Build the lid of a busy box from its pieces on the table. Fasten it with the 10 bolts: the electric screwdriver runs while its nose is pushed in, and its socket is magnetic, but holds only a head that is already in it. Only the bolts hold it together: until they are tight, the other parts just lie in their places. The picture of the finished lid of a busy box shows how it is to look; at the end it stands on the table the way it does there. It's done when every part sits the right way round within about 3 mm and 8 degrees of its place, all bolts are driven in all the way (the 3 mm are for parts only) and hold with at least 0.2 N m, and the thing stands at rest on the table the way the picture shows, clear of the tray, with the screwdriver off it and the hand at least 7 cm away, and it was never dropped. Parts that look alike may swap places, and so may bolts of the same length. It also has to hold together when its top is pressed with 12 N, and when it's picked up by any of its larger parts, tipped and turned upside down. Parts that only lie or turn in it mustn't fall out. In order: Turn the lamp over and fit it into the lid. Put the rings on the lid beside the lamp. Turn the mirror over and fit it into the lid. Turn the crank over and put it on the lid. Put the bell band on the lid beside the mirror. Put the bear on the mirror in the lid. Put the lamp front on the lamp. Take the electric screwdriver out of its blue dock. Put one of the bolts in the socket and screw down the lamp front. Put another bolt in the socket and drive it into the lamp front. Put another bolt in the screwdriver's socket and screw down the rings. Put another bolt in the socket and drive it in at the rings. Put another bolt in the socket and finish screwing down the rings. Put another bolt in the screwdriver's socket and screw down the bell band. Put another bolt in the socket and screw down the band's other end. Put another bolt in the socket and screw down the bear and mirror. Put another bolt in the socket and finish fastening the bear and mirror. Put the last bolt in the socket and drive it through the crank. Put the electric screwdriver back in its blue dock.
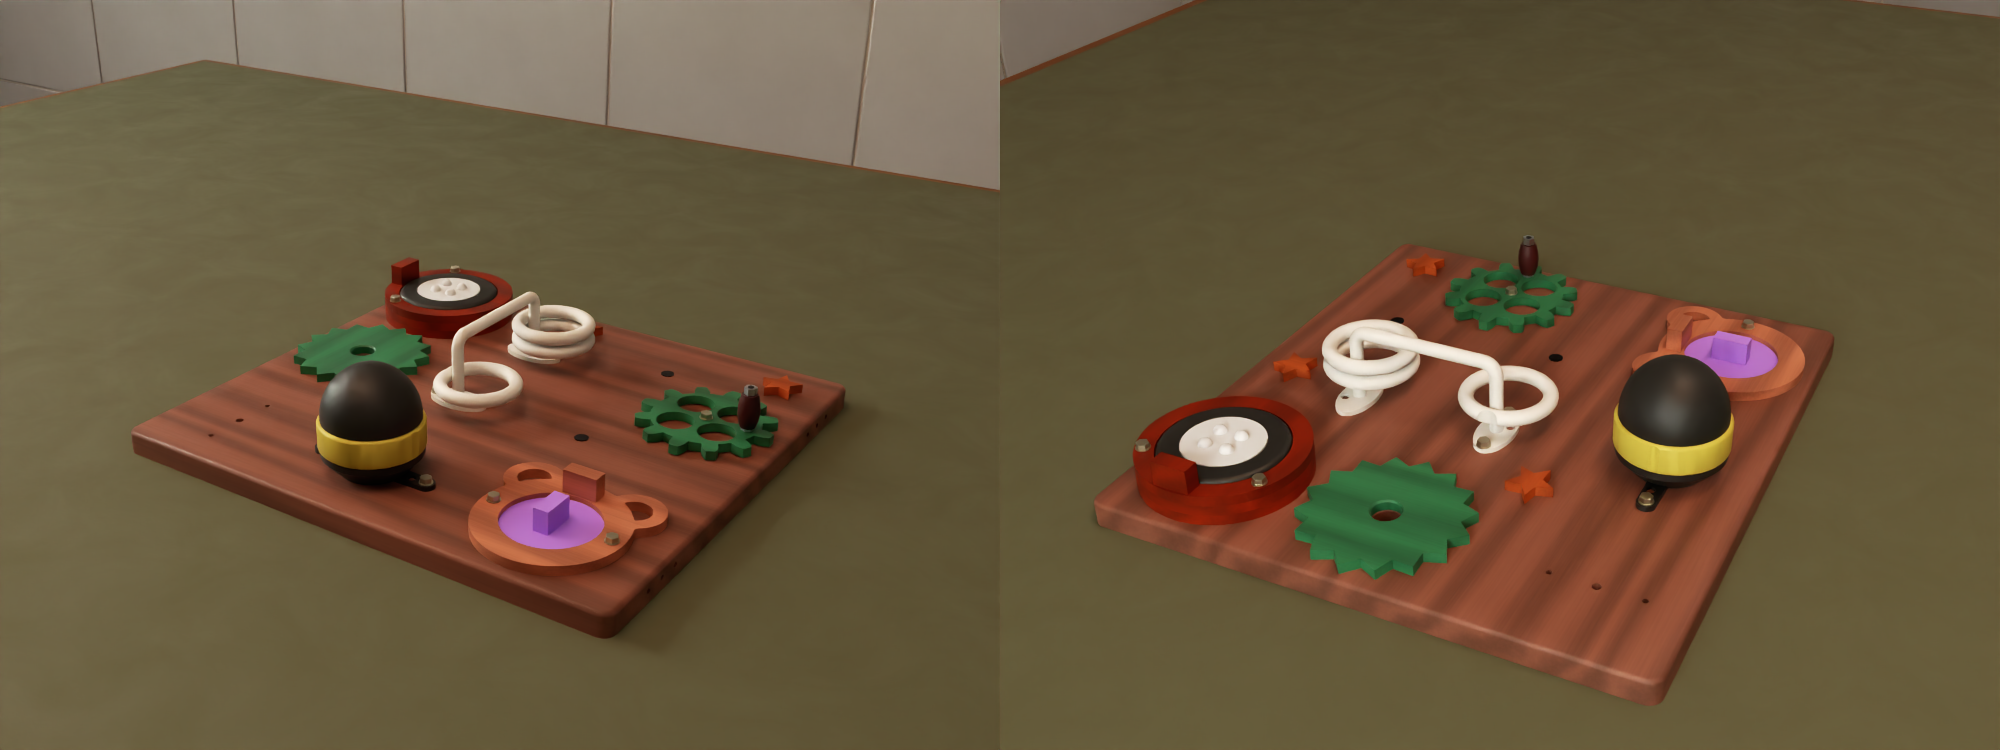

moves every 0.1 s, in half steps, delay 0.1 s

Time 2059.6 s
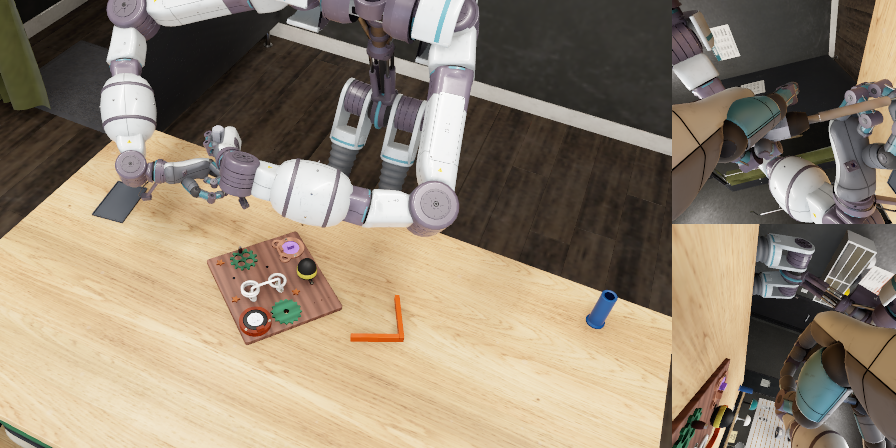C547 R444816571580522444559488580000t524550633i528565635m509554585e374744672 L428779578416535542459511409000t584382598i531458582m507456570e570773521

L502474498
L500482500
L500492500
hold
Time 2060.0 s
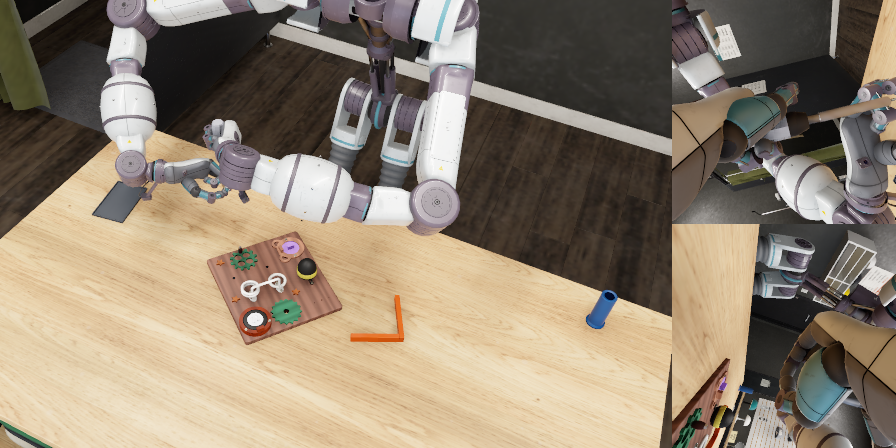C547 R444816571580522444559488580000t524550633i528565635m509554585e374744672 L428774578416535542459510409000t584382598i531458582m507456570e569771520

hold
hold
hold
hold
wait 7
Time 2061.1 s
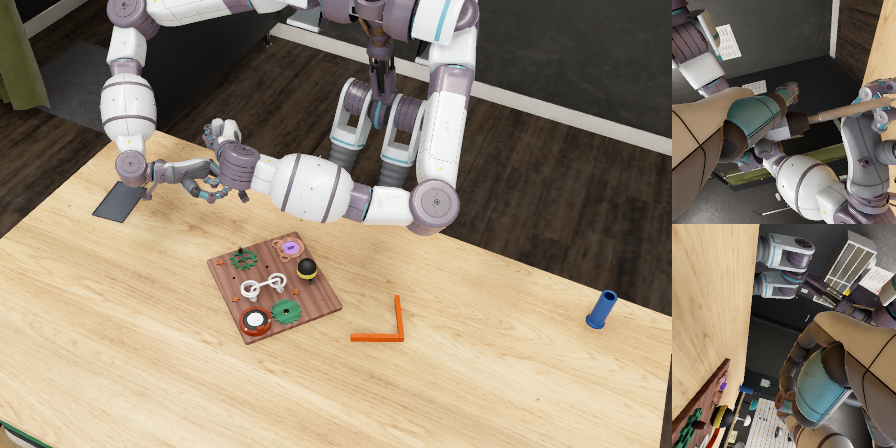C547 R444816571580522444559488580000t524550633i528565635m509554585e374744672 L428774578416535542459510410000t584382598i531458582m507456570e569771520

hold
hold
hold
hold
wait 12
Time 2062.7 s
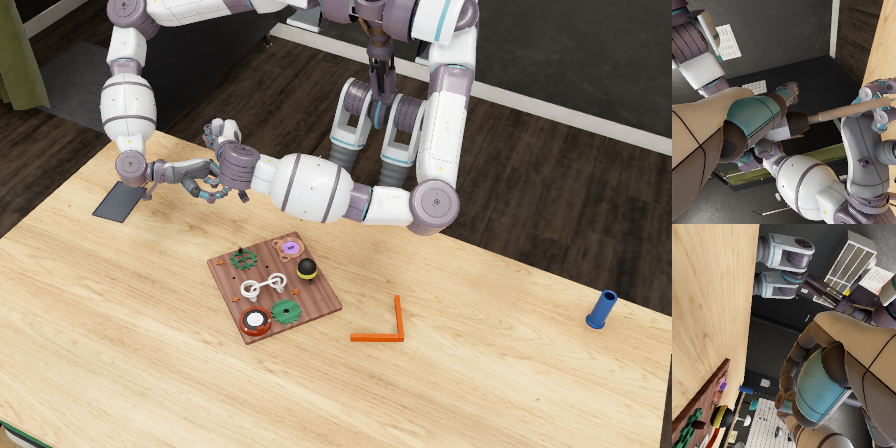C547 R444816571580522444559488580000t524550633i528565635m509554585e374744672 L428774578416535542459510410000t584382598i531458582m507456570e569771520

hold
hold
hold
hold
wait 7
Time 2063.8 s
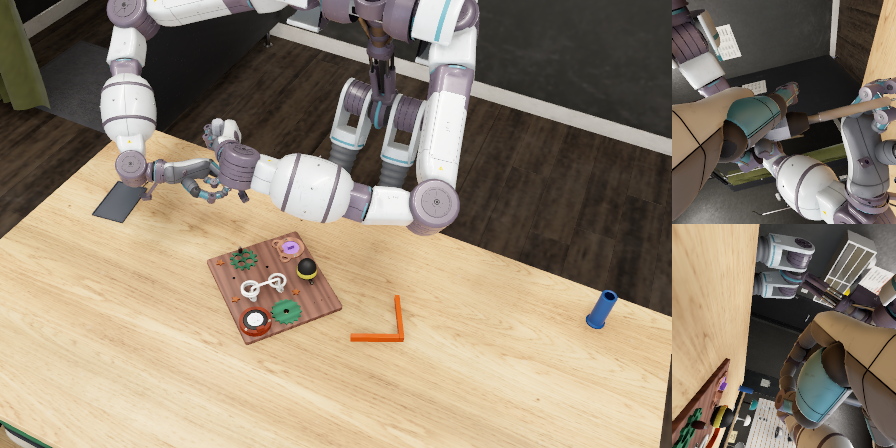C547 R444816571580522444559488580000t524550633i528565635m509554585e374744672 L428774578416535542459510410000t584382598i531458582m507456570e569771520

hold
hold
hold
hold
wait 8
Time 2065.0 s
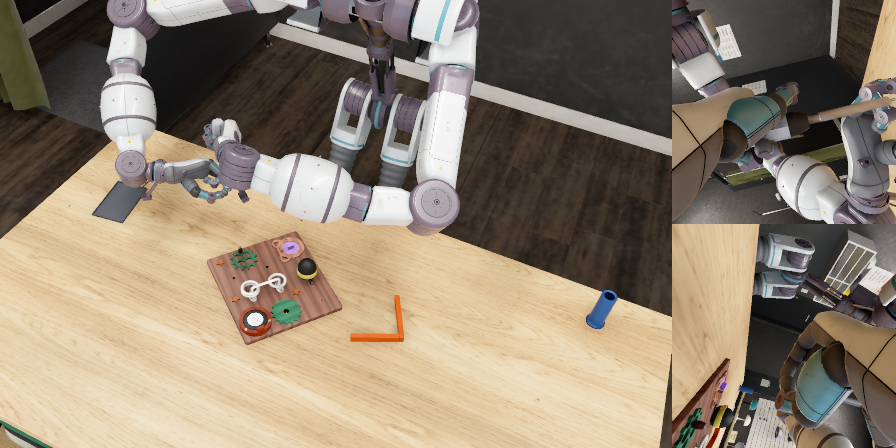C547 R444816571580522444559488580000t524550633i528565635m509554585e374744672 L428774578416535542459510410000t584382598i531458582m507456570e569771520

hold
hold
hold
hold
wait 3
